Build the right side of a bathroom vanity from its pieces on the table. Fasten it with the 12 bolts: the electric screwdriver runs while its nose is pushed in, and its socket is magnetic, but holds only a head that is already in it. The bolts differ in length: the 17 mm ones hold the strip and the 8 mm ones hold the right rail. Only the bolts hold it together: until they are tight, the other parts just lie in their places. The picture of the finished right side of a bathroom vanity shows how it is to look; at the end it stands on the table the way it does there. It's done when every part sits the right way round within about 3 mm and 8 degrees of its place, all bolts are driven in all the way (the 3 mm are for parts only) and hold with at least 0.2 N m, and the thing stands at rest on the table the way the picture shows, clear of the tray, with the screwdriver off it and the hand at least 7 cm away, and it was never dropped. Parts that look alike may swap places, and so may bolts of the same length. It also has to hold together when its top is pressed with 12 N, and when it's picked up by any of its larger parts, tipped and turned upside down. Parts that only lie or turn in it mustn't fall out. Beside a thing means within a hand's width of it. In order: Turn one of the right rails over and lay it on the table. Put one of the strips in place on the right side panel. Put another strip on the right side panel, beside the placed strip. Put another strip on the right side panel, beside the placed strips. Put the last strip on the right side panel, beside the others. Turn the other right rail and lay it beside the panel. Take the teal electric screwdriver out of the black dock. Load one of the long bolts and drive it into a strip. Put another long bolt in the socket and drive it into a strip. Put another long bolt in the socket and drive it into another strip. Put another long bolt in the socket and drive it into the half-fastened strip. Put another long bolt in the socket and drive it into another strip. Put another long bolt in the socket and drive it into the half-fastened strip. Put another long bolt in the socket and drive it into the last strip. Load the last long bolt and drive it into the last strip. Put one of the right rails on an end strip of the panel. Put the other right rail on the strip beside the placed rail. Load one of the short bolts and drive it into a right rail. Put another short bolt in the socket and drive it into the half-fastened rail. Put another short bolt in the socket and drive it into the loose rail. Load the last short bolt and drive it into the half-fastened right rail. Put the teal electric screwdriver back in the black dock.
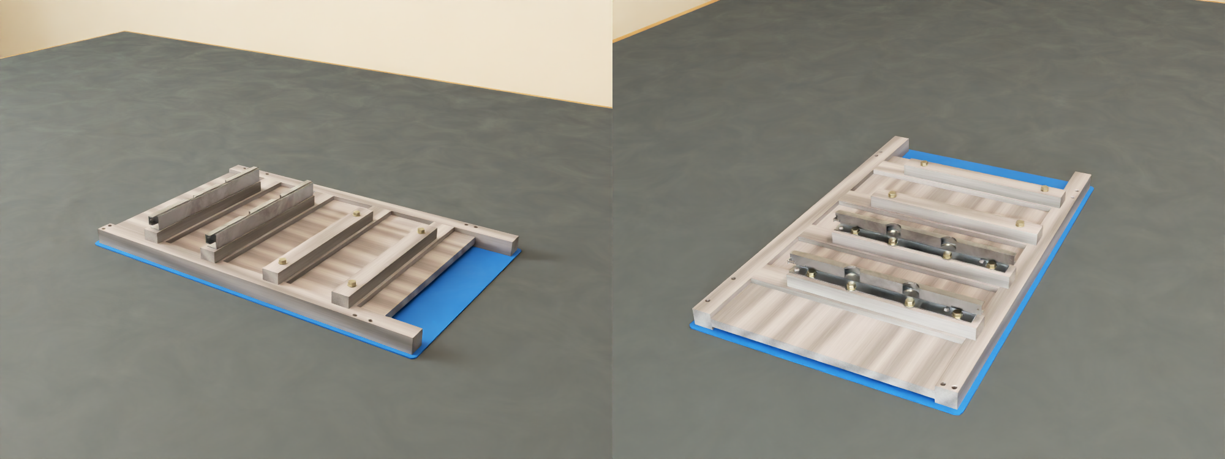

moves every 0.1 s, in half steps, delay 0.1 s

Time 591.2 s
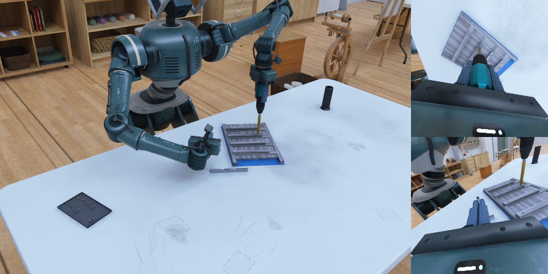C530 R507683565520512597598499480002e427662537 L556659595502600500547499412033e580587665

L502516499
hold
R502500499 L500516500
hold
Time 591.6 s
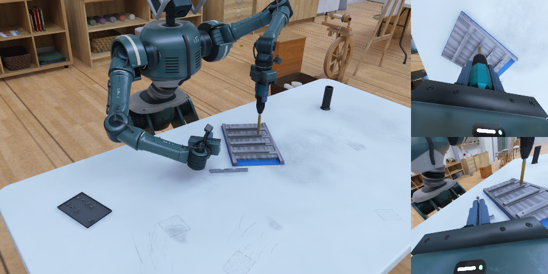C530 R507683565520512597598499480002e427662537 L556659595502600500547499412033e580587665

hold
hold
hold
hold
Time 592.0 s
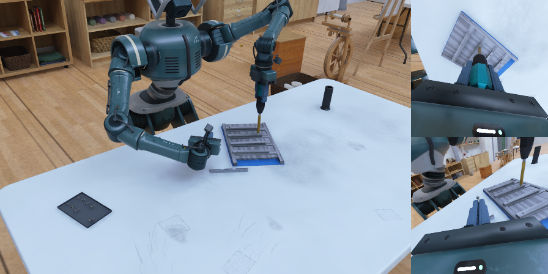C530 R507682565520512597598499480002e427662537 L556659595502600500547499412033e580587665

L500518500
hold
hold
hold
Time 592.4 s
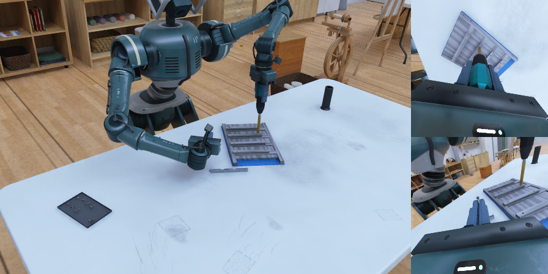C530 R507682565520512597598499480002e427662537 L556659595502600500547499412033e580587665

hold
hold
hold
hold
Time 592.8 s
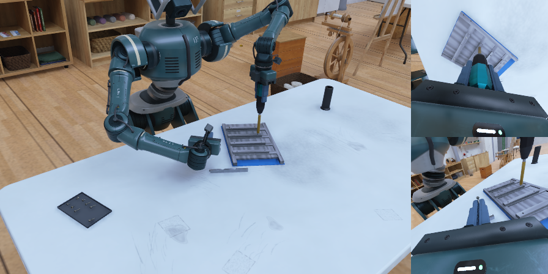C530 R507682565520512597598499480002e427662537 L556659595502600500547499412033e580587665

hold
L500520500
hold
hold
